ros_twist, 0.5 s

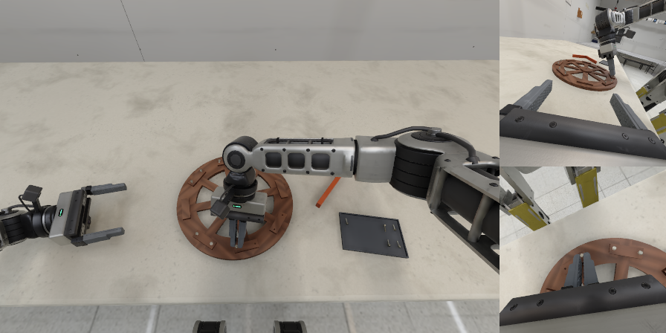R 287 29 39, -50 7 -86, 17 98 -2, 6. L 355 308 65, 27 -96 -11, -96 -27 0, 109. Base. Head 0 53. Camera 114 0 548, 60 0 -80, 0 -100 0

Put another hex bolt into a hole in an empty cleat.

right_twist: {linear: {x: -0.001, y: 0.001, z: -0.002}, angular: {x: 0.00, y: 0.00, z: 0.13}}
right_gripper: {position: 0.000}
left_twist: {linear: {x: 0.000, y: 0.000, z: 0.000}, angular: {x: 0.00, y: 0.00, z: 0.00}}
left_gripper: {position: 0.109}
cmd_vel: {linear: {x: 0.000, y: 0.000}, angular: {z: 0.000}}
head: {pan: 0.00, tilt: 0.00}
